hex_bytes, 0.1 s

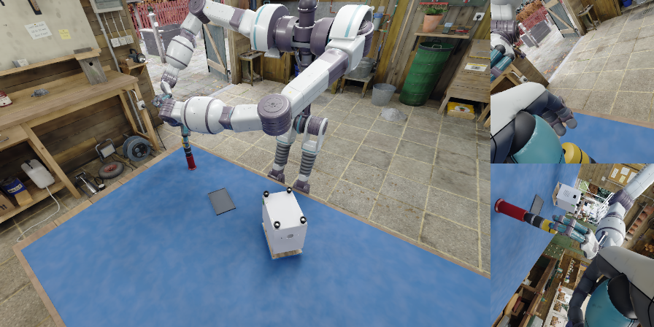R -533 535 1183, -59 20 -78, 79 -5 -61, 0, tips 25 50 133, 28 65 134, 9 55 81. L -340 642 1001, -1 100 4, 20 4 -98, 75, tips 21 -10 153, 34 -106 155, 9 -106 154. Base. Camera 843, -3 64 77, 100 5 0

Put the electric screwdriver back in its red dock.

800800800800800800FEC80080080080080080080080080080A8007318008008005D6800800800800800800800800800800800800
